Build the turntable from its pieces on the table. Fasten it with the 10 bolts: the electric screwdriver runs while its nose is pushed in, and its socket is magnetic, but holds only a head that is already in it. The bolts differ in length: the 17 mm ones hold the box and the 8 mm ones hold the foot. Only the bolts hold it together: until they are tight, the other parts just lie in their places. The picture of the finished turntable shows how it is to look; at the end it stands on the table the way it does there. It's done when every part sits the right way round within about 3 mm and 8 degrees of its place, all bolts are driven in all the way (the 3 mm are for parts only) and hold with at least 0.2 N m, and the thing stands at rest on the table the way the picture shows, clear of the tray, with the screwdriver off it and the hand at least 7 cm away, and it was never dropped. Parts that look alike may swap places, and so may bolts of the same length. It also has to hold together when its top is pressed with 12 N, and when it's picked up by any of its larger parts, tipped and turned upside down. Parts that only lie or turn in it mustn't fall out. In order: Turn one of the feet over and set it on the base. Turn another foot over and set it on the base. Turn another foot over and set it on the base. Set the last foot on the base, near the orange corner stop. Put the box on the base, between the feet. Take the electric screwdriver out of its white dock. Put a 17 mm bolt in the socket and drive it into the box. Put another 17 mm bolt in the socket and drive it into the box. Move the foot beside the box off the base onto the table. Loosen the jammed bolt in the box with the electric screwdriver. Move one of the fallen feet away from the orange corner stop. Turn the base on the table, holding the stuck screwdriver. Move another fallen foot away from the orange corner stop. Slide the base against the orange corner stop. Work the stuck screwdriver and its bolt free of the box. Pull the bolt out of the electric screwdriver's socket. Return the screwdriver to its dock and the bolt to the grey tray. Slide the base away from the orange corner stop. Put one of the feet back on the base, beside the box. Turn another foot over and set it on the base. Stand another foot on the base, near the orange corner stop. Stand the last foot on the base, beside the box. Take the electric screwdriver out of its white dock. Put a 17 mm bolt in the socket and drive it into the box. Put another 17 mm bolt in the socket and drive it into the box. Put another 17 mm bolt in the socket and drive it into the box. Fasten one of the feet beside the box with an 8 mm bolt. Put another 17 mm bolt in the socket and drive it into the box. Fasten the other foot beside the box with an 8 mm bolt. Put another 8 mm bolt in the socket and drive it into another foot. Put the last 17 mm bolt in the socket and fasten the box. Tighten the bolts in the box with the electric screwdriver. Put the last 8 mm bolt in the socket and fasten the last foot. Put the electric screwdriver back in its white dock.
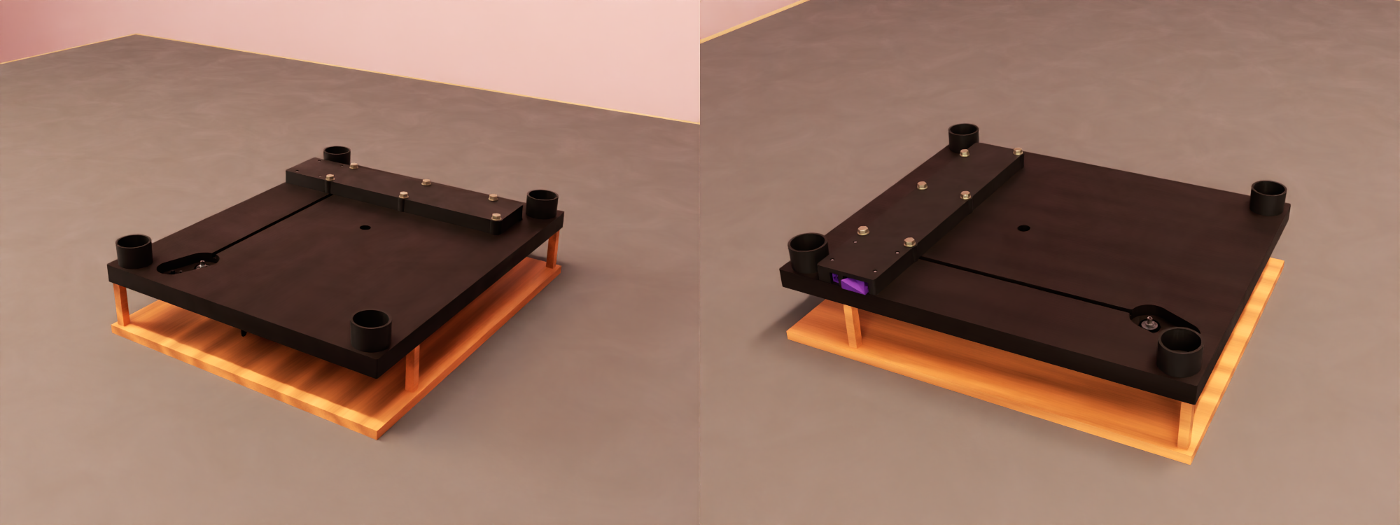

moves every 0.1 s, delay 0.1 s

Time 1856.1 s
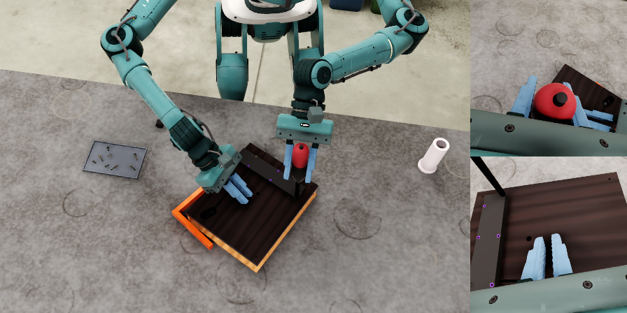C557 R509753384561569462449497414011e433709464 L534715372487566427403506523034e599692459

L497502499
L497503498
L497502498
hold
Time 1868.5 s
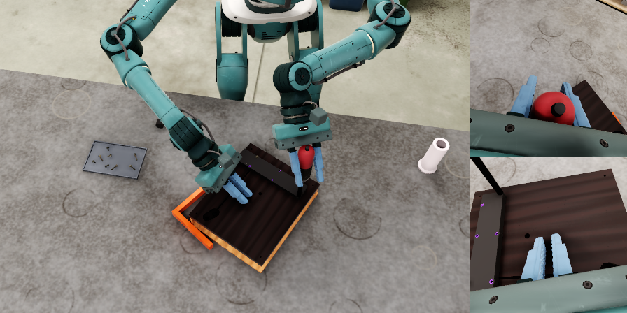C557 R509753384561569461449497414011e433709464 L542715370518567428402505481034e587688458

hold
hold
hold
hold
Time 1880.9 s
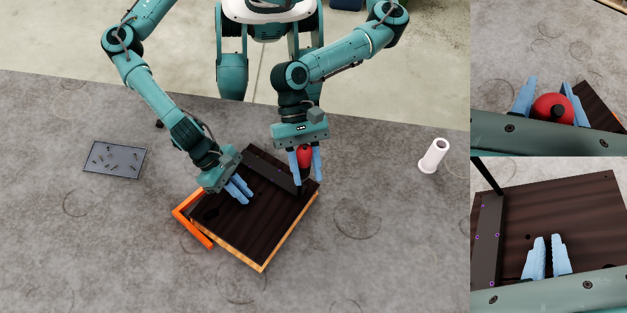C557 R509753383561569462449497414011e433709463 L541715371519566427402507481034e586687458

L499503498
hold
hold
L499504498
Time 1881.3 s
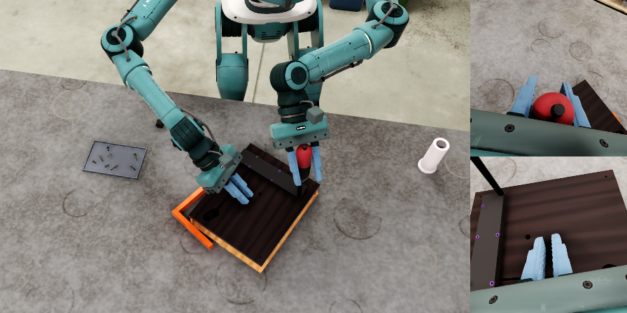C557 R509753383561569461449497414011e433709463 L541715371519566427402507481033e586687458

L499503498
hold
L499503498500500501500
hold
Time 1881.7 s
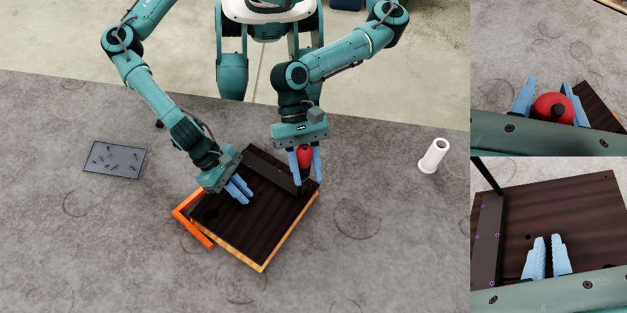C557 R509753383561569462449497414011e433709463 L541715371519566427402507481034e586687458

hold
hold
hold
hold
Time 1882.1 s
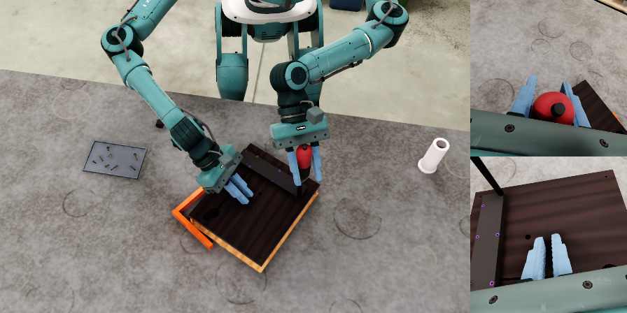C557 R509753383561569462449497414011e433709463 L541715371519566427402507480034e586687458

hold
hold
hold
hold
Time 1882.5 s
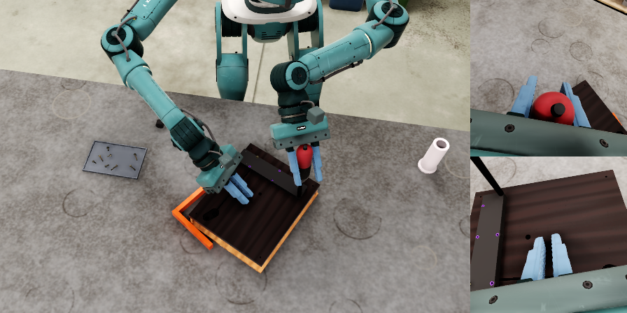C557 R509753383561569461449497414011e433709463 L541715371519566427402507480034e586687458

hold
hold
hold
hold
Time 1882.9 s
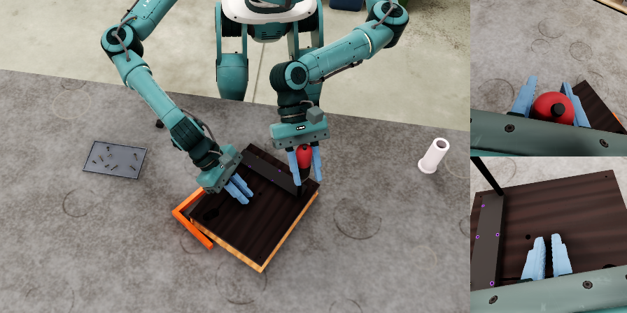C557 R509753383561569461449497414011e433709463 L541715371519566427402507481034e586687458

hold
hold
hold
hold
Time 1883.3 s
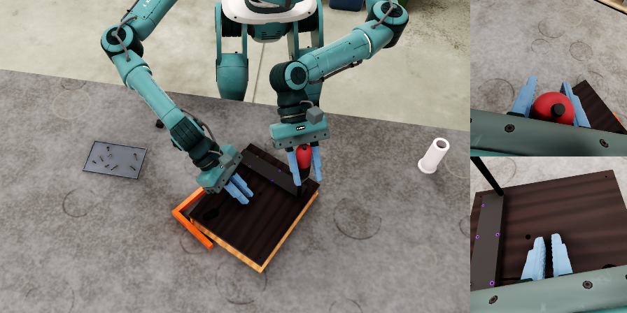C557 R509753383561569461449497414011e433709463 L541715371519566427402507480034e586687458

hold
hold
hold
hold
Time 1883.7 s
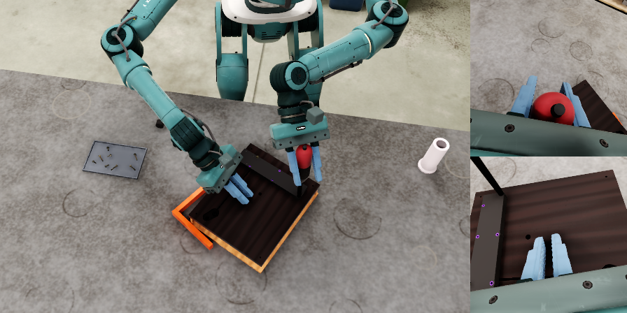C557 R509753383561569462449497414011e433709463 L541715371519566427402507480034e586687458

hold
hold
hold
hold
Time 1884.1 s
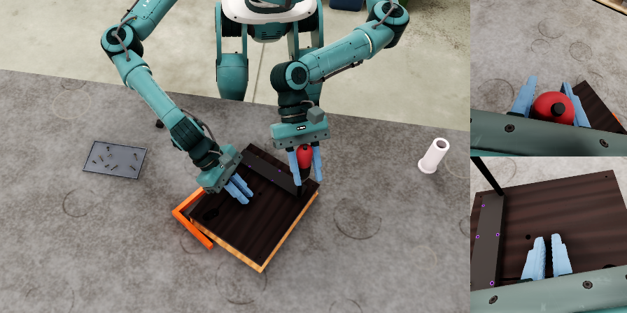C557 R509753383561569461449497414011e433709463 L541715371519566427402507480034e586687458

hold
hold
hold
hold
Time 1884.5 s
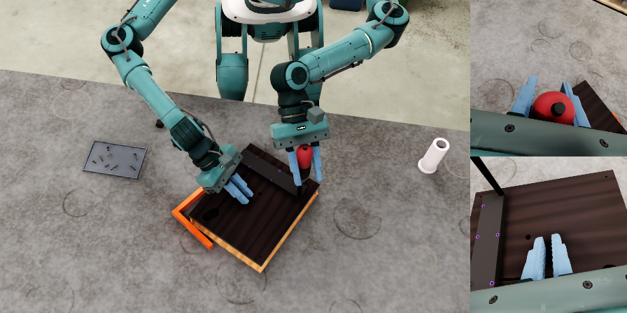C557 R509753383561569461449497414011e433709463 L541715371519566427402506480034e586687458

hold
hold
hold
hold
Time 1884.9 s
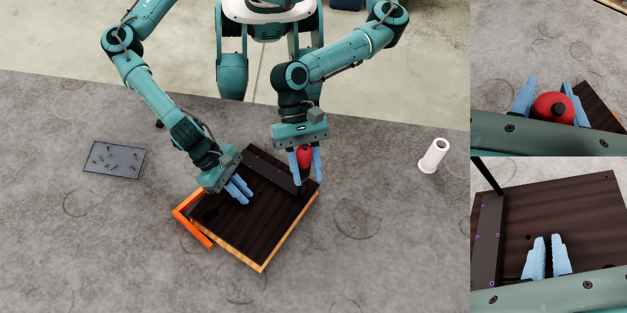C557 R509753383561569462449497414011e433709463 L541715371519566427402507481034e586687458

hold
hold
hold
hold
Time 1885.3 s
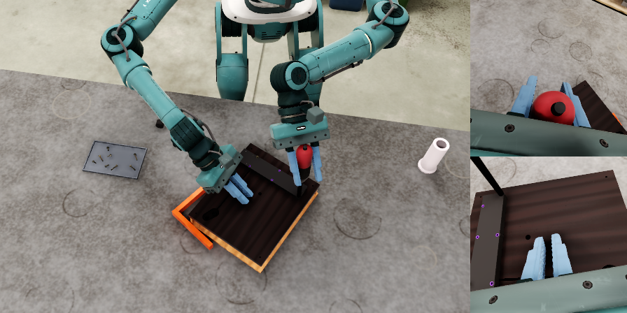C557 R509753383561569461449497414011e433709463 L541715371519566427402507481034e586687458

hold
hold
hold
hold
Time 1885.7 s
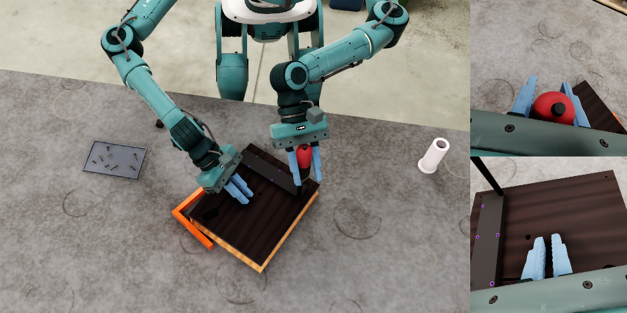C557 R509753383561569461449497414011e433709463 L541715371519566427402507481034e586687458

hold
hold
hold
hold
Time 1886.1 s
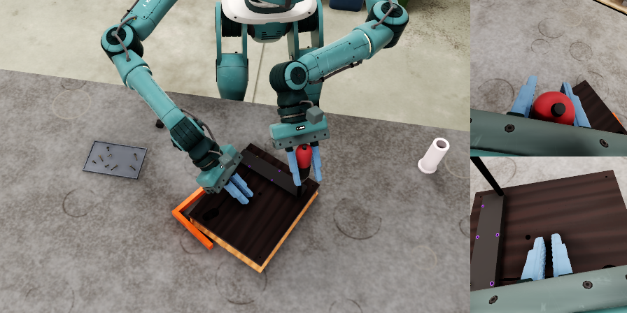C557 R509753383561569461449497414011e433709463 L541715371519566427402507480034e586687458

hold
hold
hold
hold
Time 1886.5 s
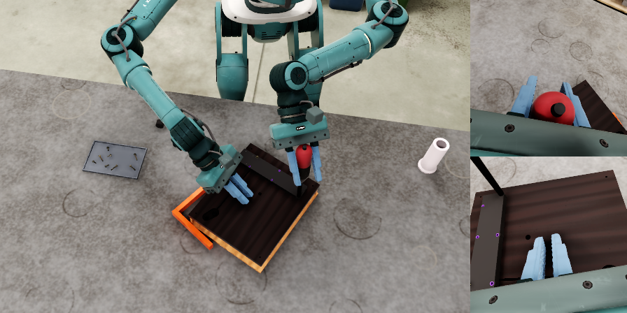C557 R509753383561569462449497414011e433709463 L541715371519566427402507480034e586687458

hold
hold
hold
hold
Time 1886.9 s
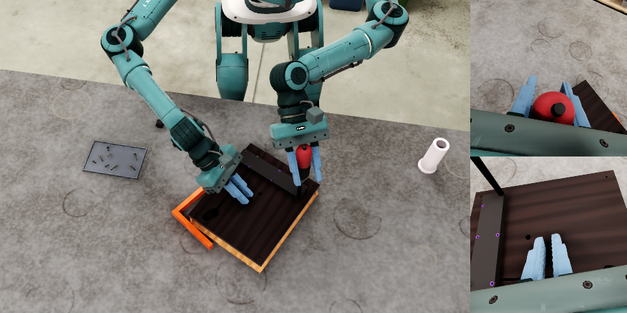C557 R509753383561569461449497414011e433709463 L541715371519566427402507481034e586687458

hold
hold
hold
hold
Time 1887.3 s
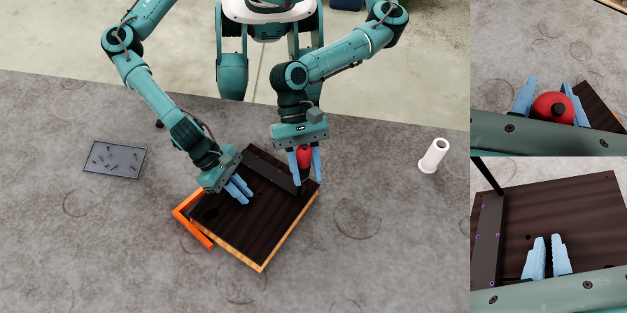C557 R509753383561569462449497414011e433709463 L541715371519566427402507480033e586687458

hold
hold
hold
hold
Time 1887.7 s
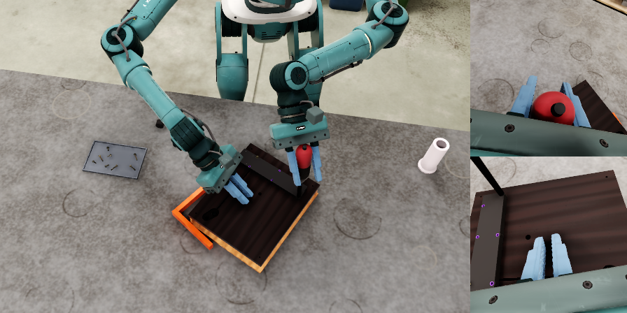C557 R509753383561569461449497414011e433709463 L541715371519566427402507481034e586687458

hold
hold
hold
hold
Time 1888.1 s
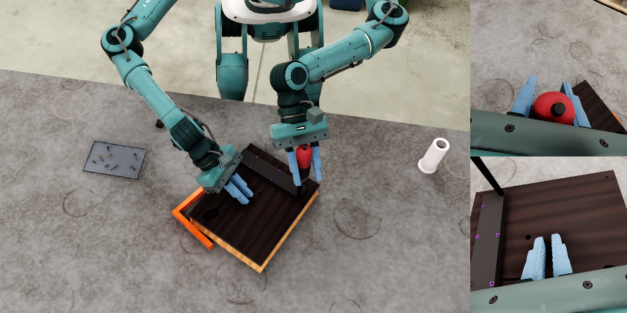C557 R509753383561569461449497414011e433709463 L541715371519566427402507481034e586687458

hold
hold
hold
hold
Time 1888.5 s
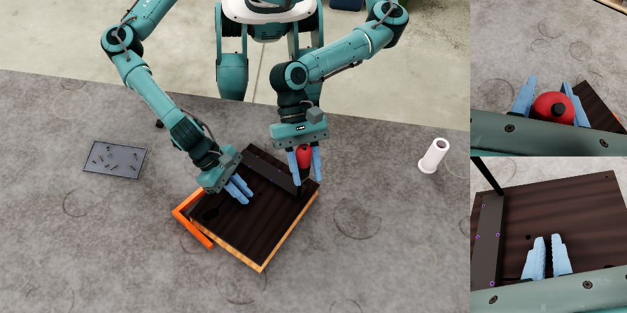C557 R509753383561569461449497414011e433709463 L541715371519566427402507481034e586687458

L499503498500500501522
hold
L500503498
hold
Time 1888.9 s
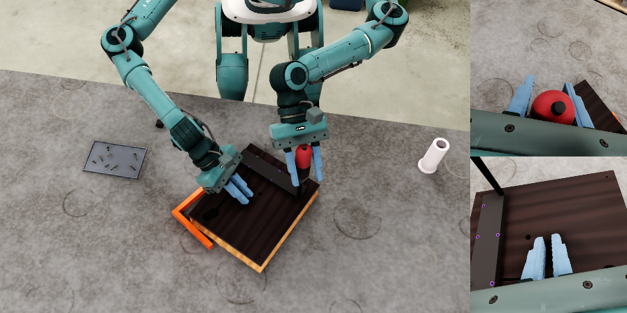C557 R509753383561569461449497414011e433709463 L540715371518566427402506481049e586687458

hold
hold
hold
hold
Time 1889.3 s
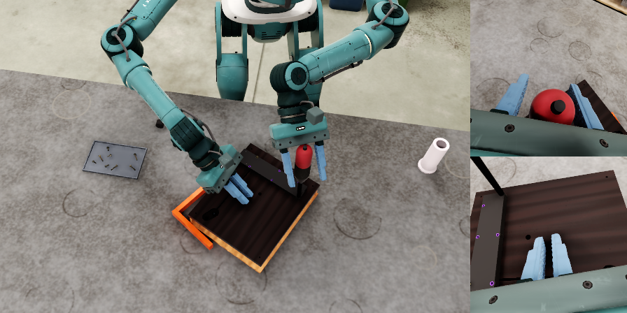C557 R509753383561569461449497414011e433709463 L541715371518566427402506481056e586688458

hold
L499496504
L498489513500500500474
L496487520499504500500
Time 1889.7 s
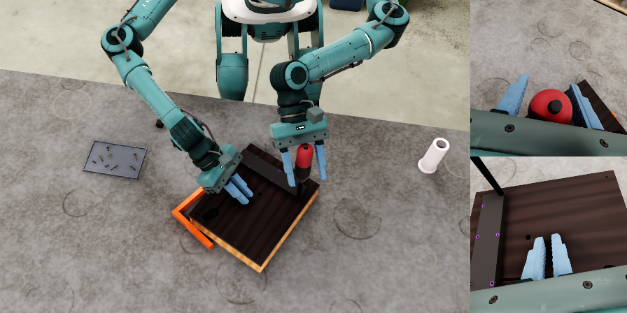C557 R509753383561569462449497414011e433709463 L540714373518566427402506481055e588686458

L494490525499510500500
L496502524499519500500
L500515522498527499500
L502525521499532500500
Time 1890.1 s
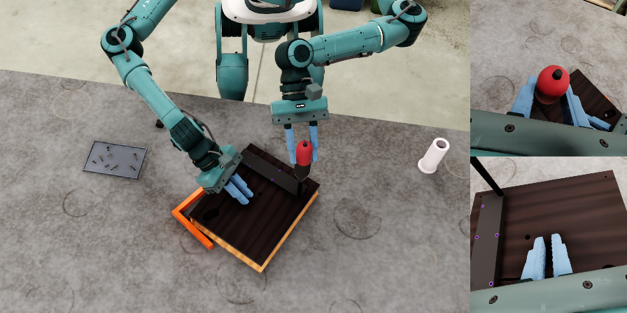C557 R509753383561569461449497414011e433709463 L539711381503563423400506501034e604688459

L504532517501534500500
L506537508503534500507
L506530499502533501500
R500502499500500500500 L498496499500494500500
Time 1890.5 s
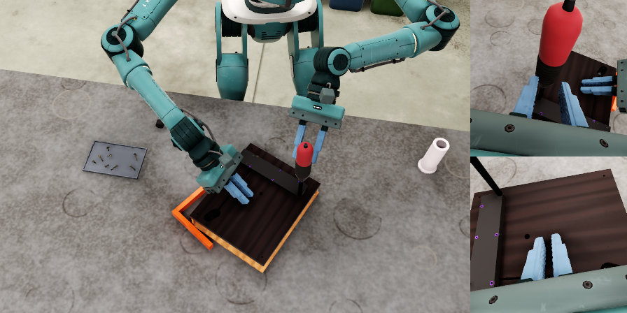C557 R509753383561569462449497414011e433709464 L540722387469563429410505544030e620695465

hold
hold
L503501498
hold
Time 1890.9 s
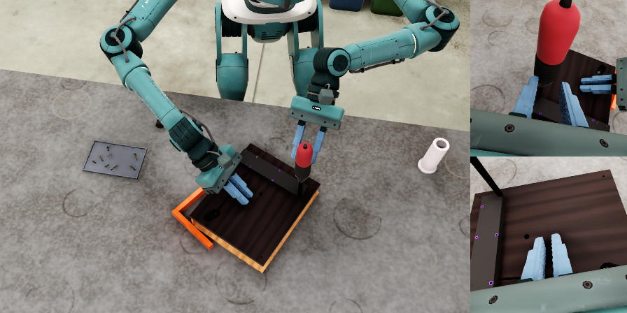C557 R509753383562569461449498414011e433709464 L539721387473563427408505539030e619695464

hold
hold
hold
hold
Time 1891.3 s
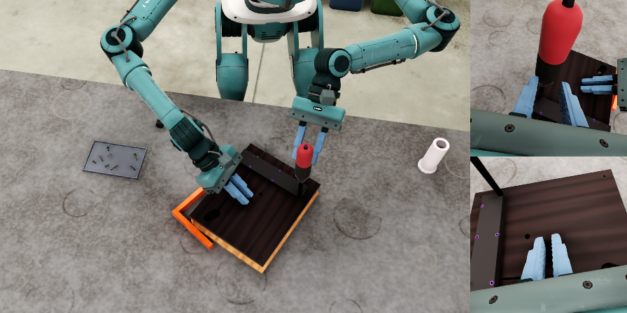C557 R509753383561569461449497414011e433709464 L539721387473563427408506539030e619695464

hold
hold
hold
hold
